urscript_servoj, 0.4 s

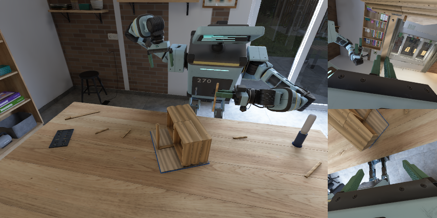R joints 29 119 39 121 -40 94 -125, 325 -301 1137, 1 16 -99, -13 -98 -16, 110. L joints 98 42 -61 107 141 -35 121, 501 8 1080, 0 -100 0, 100 0 0, 12. Torso joints 356. Base. Camera 1274 -88 1468, -82 -18 -54, -21 98 0
servoj([0.5007, 2.0776, 0.6732, 2.1145, -0.6989, 1.6410, -2.1822]) # right
rq_move(0) # right
servoj([1.7026, 0.7266, -1.0609, 1.8654, 2.4572, -0.6132, 2.1146]) # left
rq_move(228) # left
set_torso([0.356])
set_base([0.000, 0.000, 0.0000])

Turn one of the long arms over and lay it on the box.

servoj([0.6555, 1.9653, 0.4481, 2.0850, -0.6433, 1.5313, -2.1128]) # right
servoj([1.7076, 0.7268, -1.0608, 1.8661, 2.4571, -0.6131, 2.1182]) # left
rq_move(235) # left
set_torso([0.354])
